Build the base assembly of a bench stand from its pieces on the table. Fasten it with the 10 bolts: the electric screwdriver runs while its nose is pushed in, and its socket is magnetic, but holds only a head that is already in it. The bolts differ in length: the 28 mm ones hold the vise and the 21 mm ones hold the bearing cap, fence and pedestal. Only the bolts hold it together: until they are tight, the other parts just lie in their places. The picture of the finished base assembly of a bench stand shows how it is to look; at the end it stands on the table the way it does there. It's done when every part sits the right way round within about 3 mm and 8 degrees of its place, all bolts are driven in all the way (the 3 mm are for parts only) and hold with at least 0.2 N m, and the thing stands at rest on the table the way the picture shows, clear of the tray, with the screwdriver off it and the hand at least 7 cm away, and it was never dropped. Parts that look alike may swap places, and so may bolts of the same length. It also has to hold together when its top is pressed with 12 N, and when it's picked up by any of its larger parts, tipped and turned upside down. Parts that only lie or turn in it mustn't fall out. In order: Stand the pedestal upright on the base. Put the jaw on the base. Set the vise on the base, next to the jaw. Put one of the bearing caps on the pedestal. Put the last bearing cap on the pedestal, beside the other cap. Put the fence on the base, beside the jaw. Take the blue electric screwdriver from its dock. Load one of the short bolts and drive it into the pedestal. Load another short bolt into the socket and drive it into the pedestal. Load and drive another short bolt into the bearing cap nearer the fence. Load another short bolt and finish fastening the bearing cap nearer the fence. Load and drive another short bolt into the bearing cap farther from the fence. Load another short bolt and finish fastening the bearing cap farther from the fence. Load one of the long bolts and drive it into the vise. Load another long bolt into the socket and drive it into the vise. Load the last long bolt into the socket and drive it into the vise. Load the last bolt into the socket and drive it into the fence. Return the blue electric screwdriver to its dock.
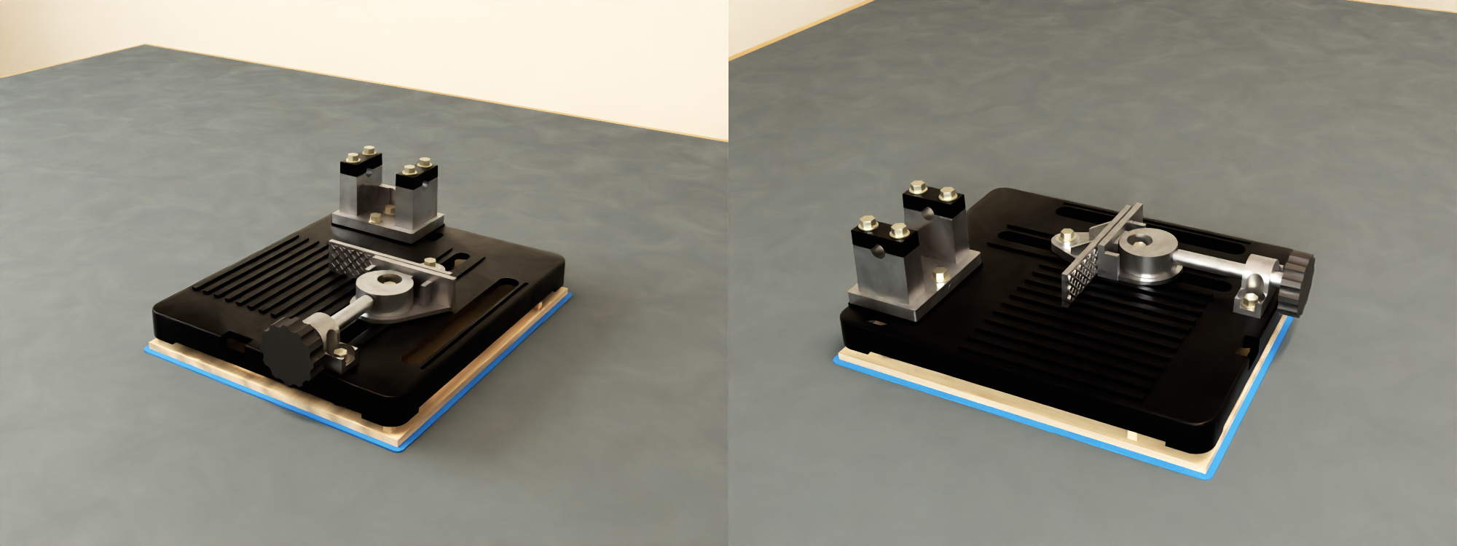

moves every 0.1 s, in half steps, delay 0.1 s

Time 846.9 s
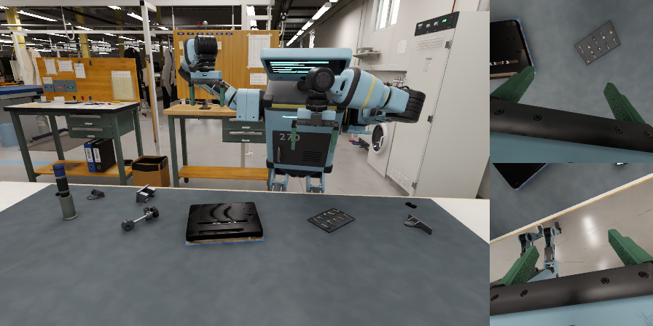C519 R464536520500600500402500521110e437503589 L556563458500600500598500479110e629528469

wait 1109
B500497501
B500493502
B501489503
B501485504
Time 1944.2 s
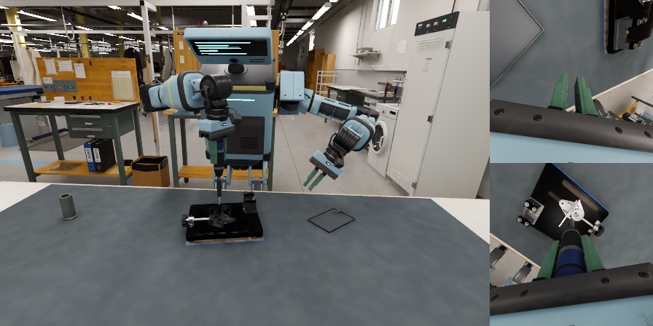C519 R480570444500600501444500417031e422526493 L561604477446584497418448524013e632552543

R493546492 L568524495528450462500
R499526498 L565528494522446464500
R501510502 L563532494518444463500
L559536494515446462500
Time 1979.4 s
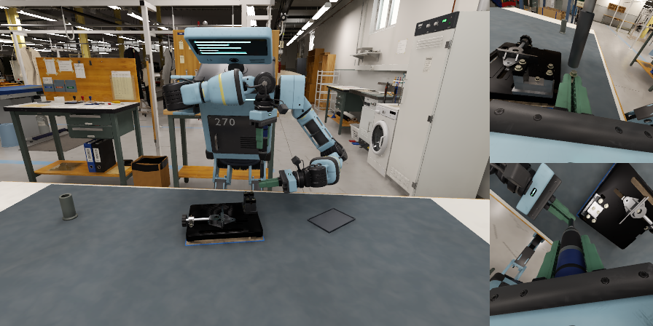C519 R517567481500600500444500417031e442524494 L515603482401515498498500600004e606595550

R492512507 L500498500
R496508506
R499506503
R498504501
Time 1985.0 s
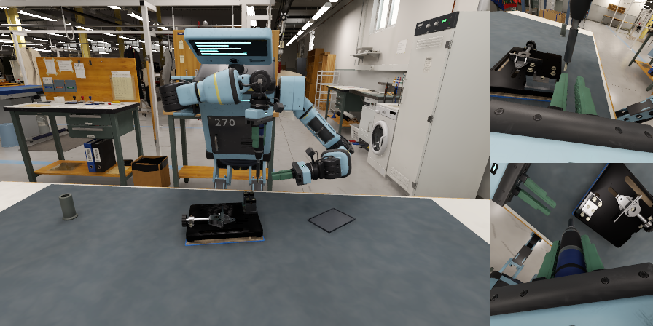C519 R513564477500600500444500417031e439524493 L529594482401515498498500600013e615589552

R449490420e477490499 L528472497
R446510416 L515488500
R449524420
R453540425 L500500500
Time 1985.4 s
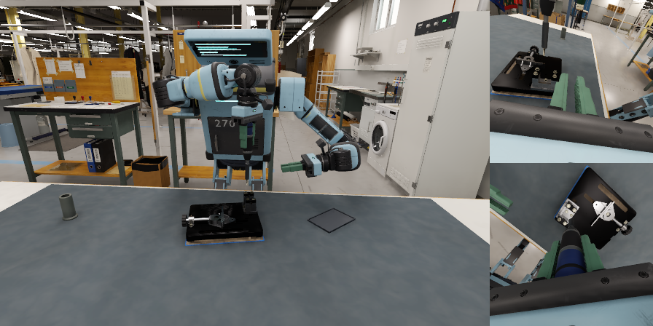C519 R502561460500600500444500417031e434522493 L535587481401515499498500600013e619585553

R458556434
R467566450e494530500
R479570467
R490554482
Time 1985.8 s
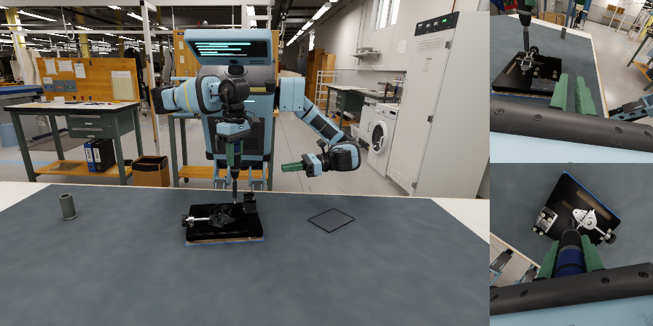C519 R493573446500600501444501417031e432528492 L535587481401515499499500600013e619584553

R496542495
R500514500
hold
R500498500
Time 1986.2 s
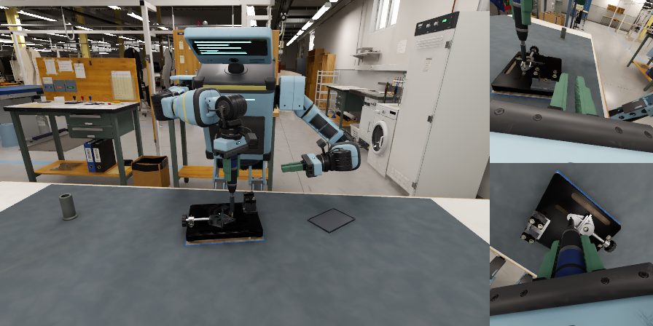C519 R491582444500600500444500417031e432533492 L536587481401515499499500600013e618584553

hold
hold
hold
hold
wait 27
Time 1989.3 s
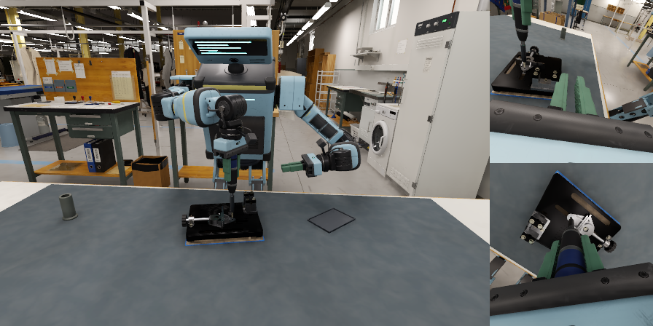C519 R491582444500600500444500417031e432533492 L535587481401515499499500600013e618584553

hold
hold
hold
hold
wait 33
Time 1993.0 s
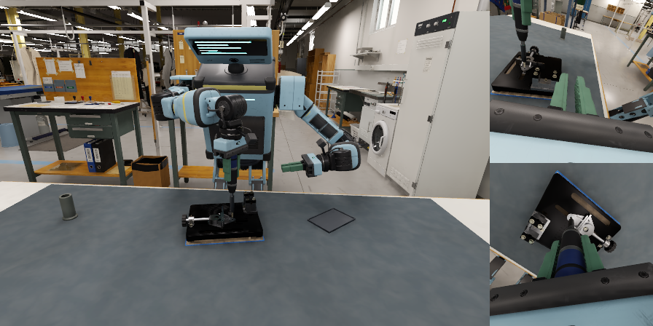C519 R491582444500600500444500417031e432533492 L535587481401515499499500600013e618584553

hold
hold
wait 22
R501500502
R501504502
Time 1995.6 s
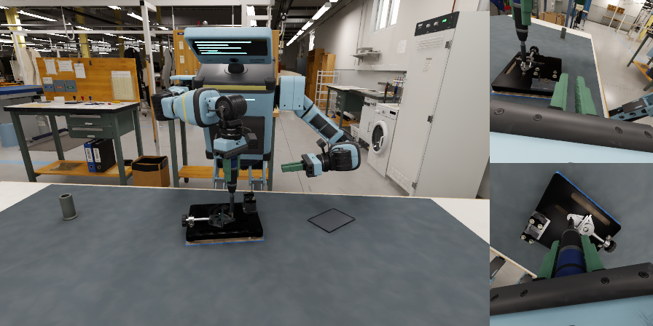C519 R491582444500600500444500417031e432533492 L535587481401515499499500600013e618584553

R500506500
R500506500
hold
R503502501
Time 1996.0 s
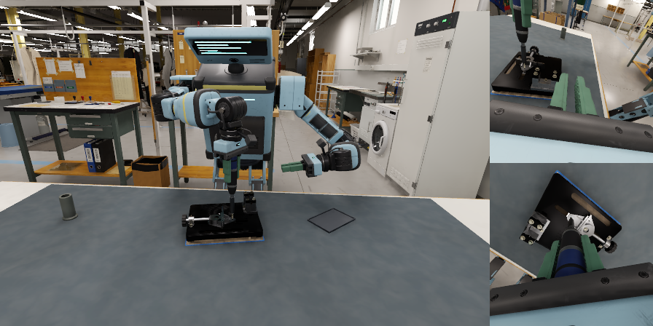C519 R491583444500600500444500417031e432533492 L535587481401515499499500600013e618584553

R500502500
R500504500
R500504500
R500504500
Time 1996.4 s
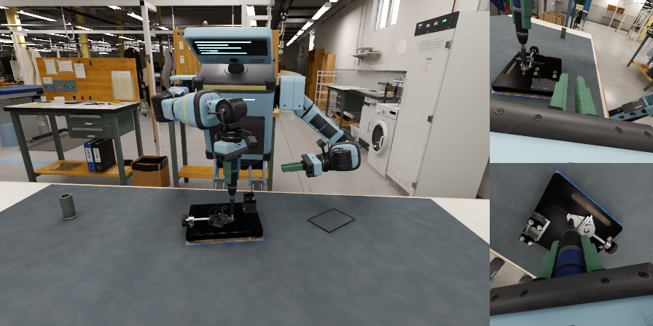C519 R492584444500600500444500417031e432534492 L536587481401515499499500600013e618584553

R500502500
R500502500
R500504500
R500504500
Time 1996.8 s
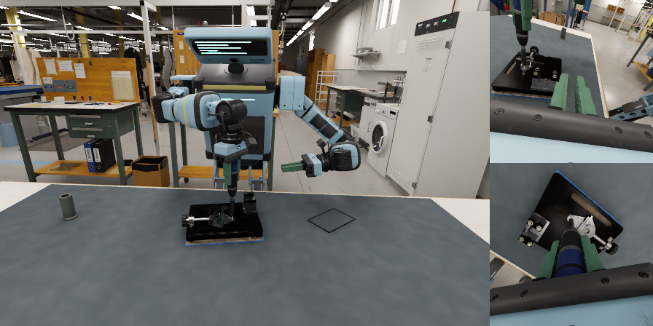C519 R492585444500600500444500417031e432535492 L535587481401515499499500600013e618584553

R500504500
R500504500
R500504500
R500504500
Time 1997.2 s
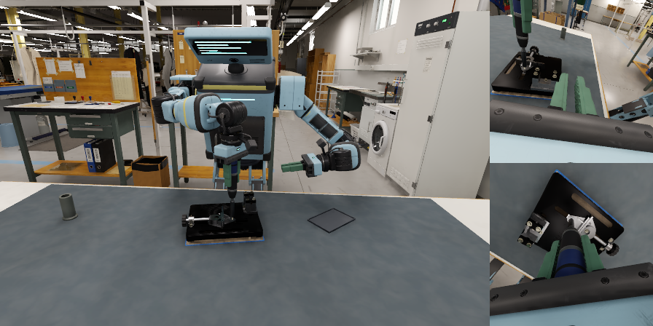C519 R492586444500600500444500417031e432535492 L535587481401515499499500600013e618584553

R500504500
R500504500
R500498500
hold
hold
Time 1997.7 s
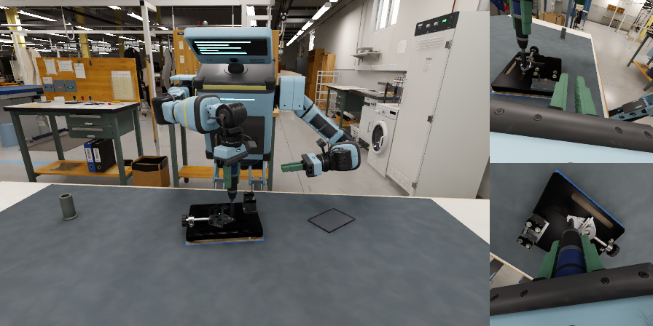C519 R492587444500600500444500417031e432536493 L535587481401515499499500600013e618584553

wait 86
R500504500
R500512500
R500520500
R500518500
R500514500
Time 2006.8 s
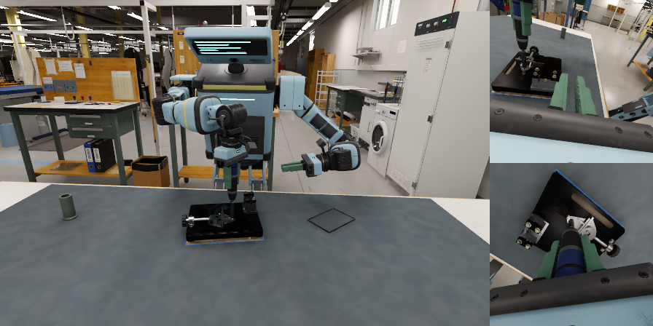C519 R492588444500600500444500417031e432537493 L535587481401515499499500600013e618584553

hold
hold
hold
hold
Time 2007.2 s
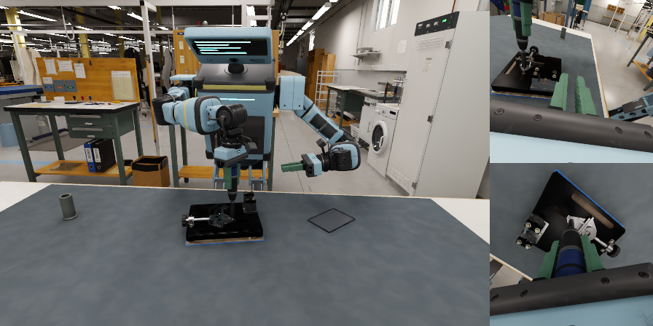C519 R492588444500600500444500417031e432537493 L535587481401515499499500600013e618584553

hold
hold
Re503534503
hold
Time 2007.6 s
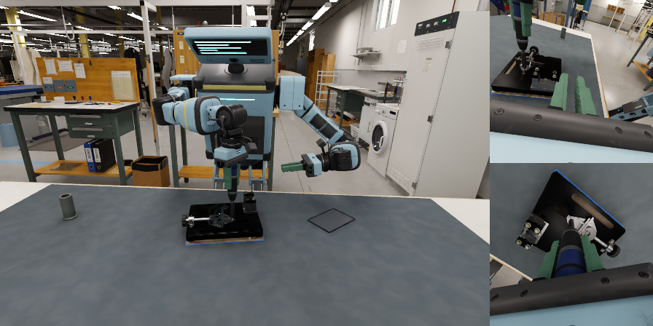C519 R492588444500600500444500417031e432537493 L535587481401515499499500600013e618584553

hold
R500510500
hold
R500510500
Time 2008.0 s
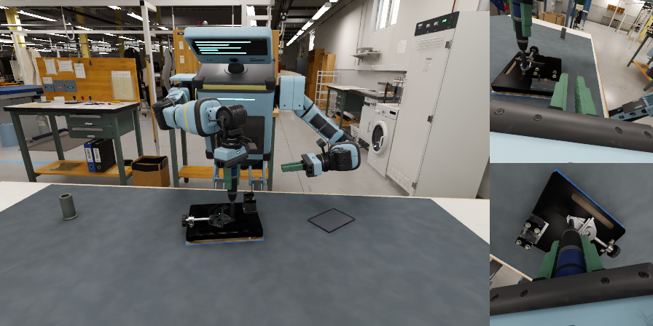C519 R492589444500600500444500417031e433540493 L535587481401515499499500600013e618584553

hold
hold
hold
hold
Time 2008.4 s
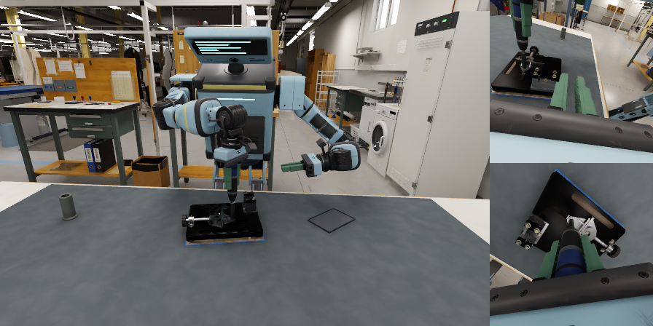C519 R492589444500600500444500417031e433540493 L535587481401515499499500600013e618584553

R500512500
hold
hold
hold
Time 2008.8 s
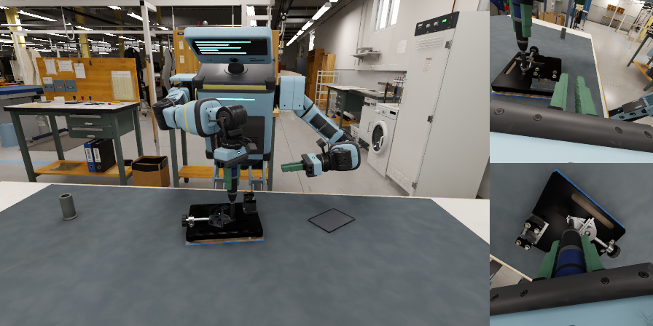C519 R492589444500600500444500417031e433540493 L535587481401515499499500600013e618584553

hold
hold
R500512500
hold
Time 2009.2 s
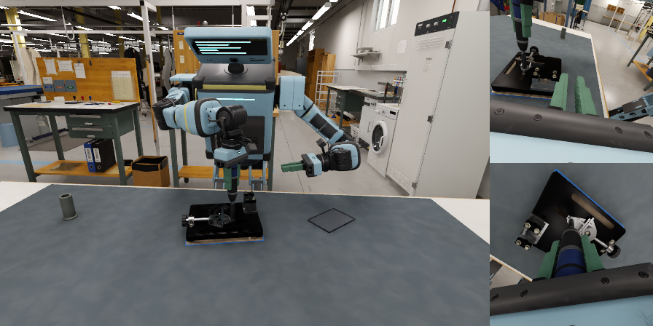C519 R492589444500600500444500417031e433540493 L535587481401515499499500600013e618584553

hold
hold
hold
hold
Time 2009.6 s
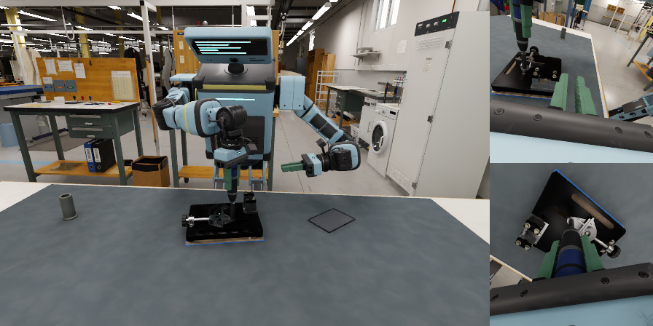C519 R492589444500600500444500417031e433541493 L535587481401515499499500600013e618584553

R500512500
hold
hold
hold
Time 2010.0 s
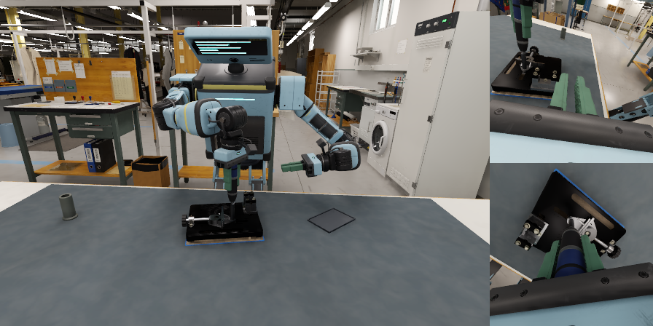C519 R492589444500600500444500417031e433541493 L535587481401515499499500600013e618584553

hold
hold
R500512500
hold
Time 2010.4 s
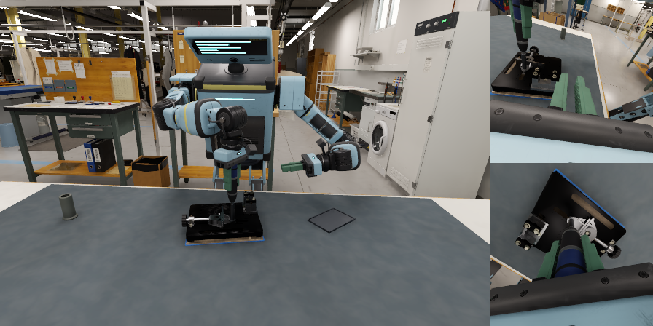C519 R492589444500600500444500417031e433541493 L535587481401515499499500600013e618584553

hold
hold
hold
hold
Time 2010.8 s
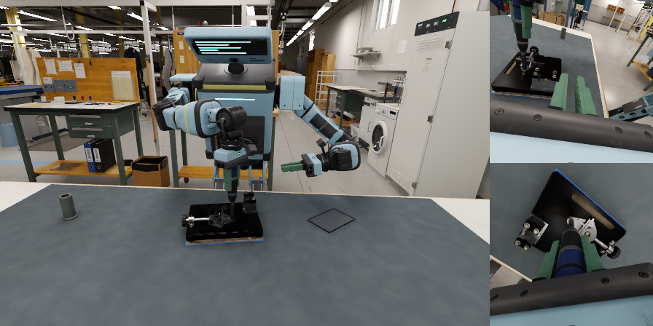C519 R492590444500600500444500417031e433541493 L535587481401515499499500600013e618584553

R500512500
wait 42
R500510500
R500502500
R500492500
R500482500
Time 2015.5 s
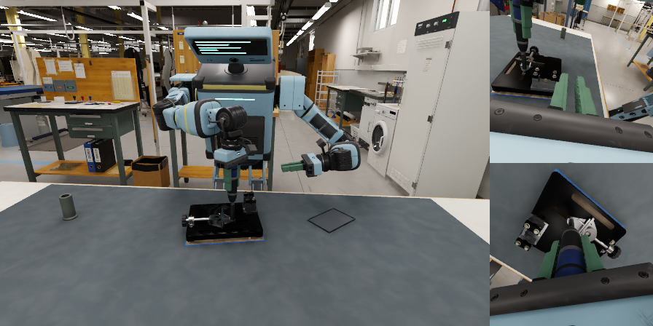C519 R492589444500600500444500417031e433541493 L535587481401515499499500600013e618584553

R496470501
R472452503500494500500
R444450508500488500500
R417454510500486500500
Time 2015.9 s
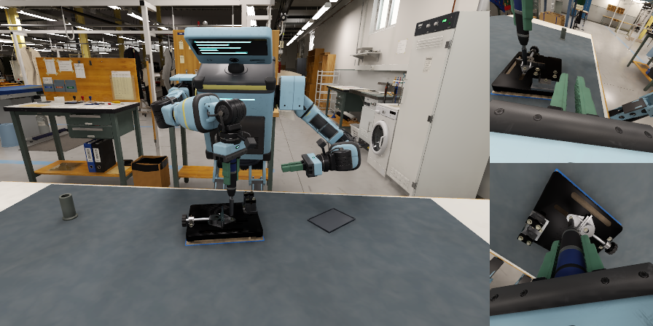C519 R489583444500600500445500416031e430538493 L536587481401515499499500600013e618584553

R403462512500484500500
R395470513500482500500e404488514
R393474513502484499500
R392476511503484501500e410480527
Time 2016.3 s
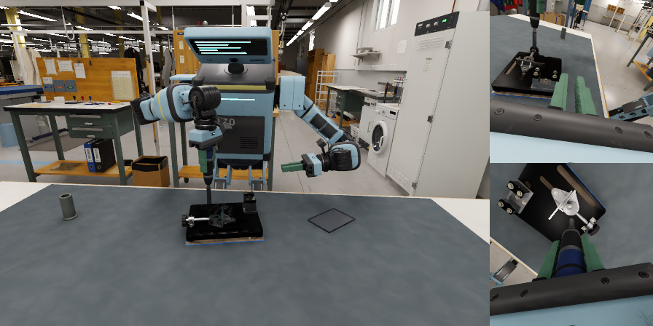C519 R470575446500600499455499410031e411536494 L535587481401515499499500600013e618584553

R392478511501484502500e412472532
R393480513500484500500
R393482513502484499500
R393484513502484499500e427492542
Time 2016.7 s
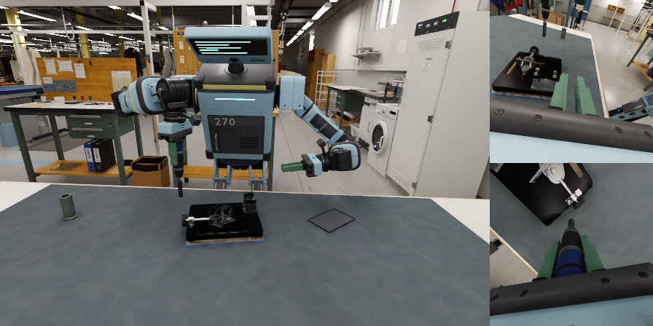C519 R447570449500600499466500406031e392532501 L536587481401515499498500600013e618584553

R393486513500486500500
R391486514500486500500
R390486512501486502500
R390488512501484502500
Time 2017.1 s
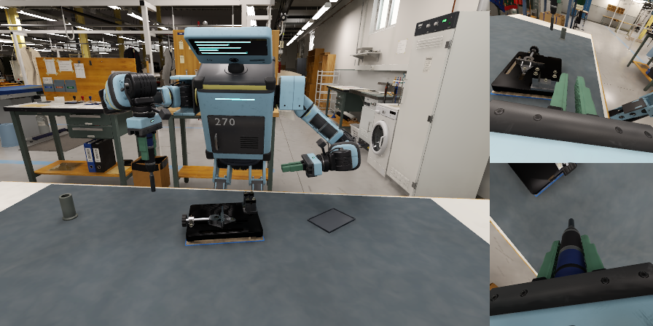C519 R423568452500600500477500403031e377531511 L536587481401515499498500600013e618584553

R393488513500484500500e451492549
R394492515500486500500
R393492513498486501500
R391496514501484502500
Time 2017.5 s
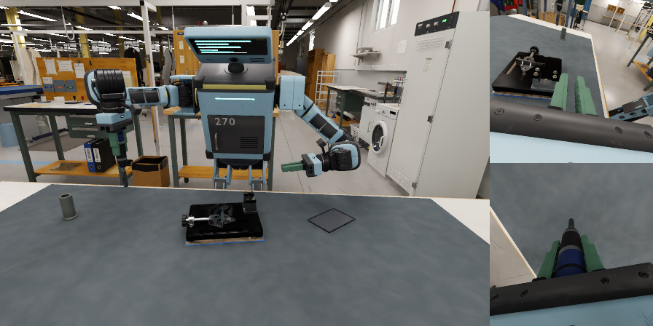C519 R400565455500600500489500401031e366530521 L535586481401515499498500600013e618583553

R390496512500484500500
R390500512500484500500
R391502514501484502500e477494534
R393504513501484502500
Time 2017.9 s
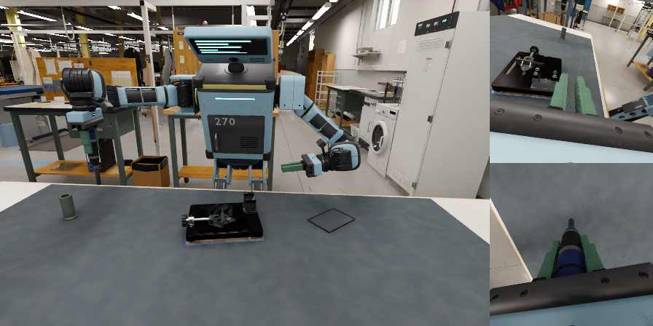C519 R376565458500600500501500400031e359530530 L535587481401515499498500600013e618584553

R391506514498484501500
R397516514498482501500
R409528512500482500500
R444534508501488502500
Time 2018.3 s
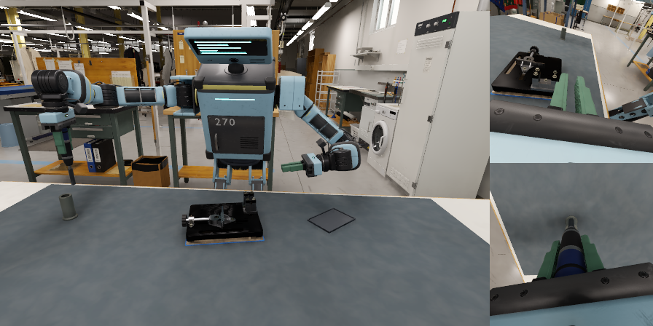C519 R353567461500600500513500401031e356530536 L535587481401515499498500600013e618584553

R475534502
R496522499
R500508500
hold
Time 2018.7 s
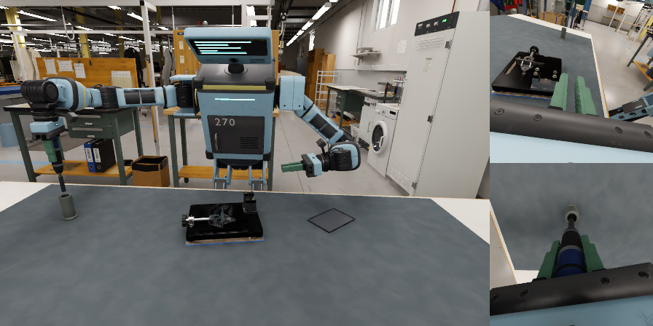C519 R345574462499600500519500402031e355532537 L535587481401515499499500600013e618584553

hold
hold
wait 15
R502502499
R501514497499500498500
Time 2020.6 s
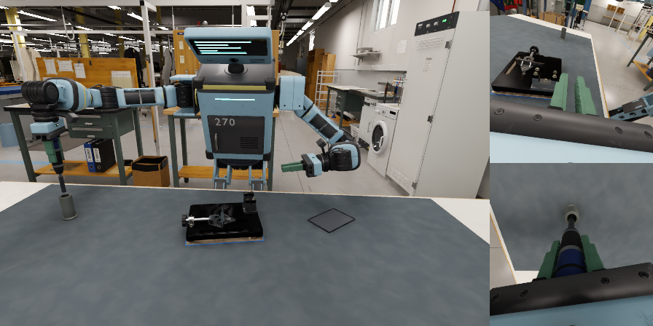C519 R345574462499600500518500402031e355532537 L535587481401515499499500600013e618584553

R501528497
R501540497
R500548500
R500552500
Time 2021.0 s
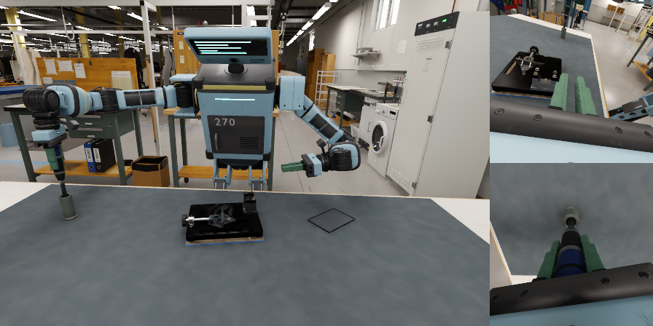C519 R345582461500600500518500402031e355535537 L535587481401515499499500600013e618584553

R501550502
R501546502500498500500
R500538500
R500524500
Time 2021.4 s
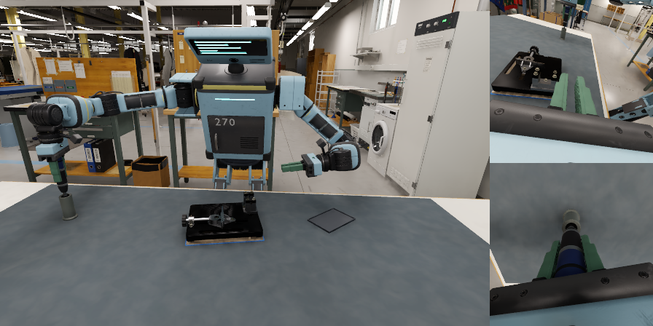C519 R345593461500600500519500402031e355539538 L535587481401515499499500600013e618584553

R500514500
R500508500
R500508500
R500508500
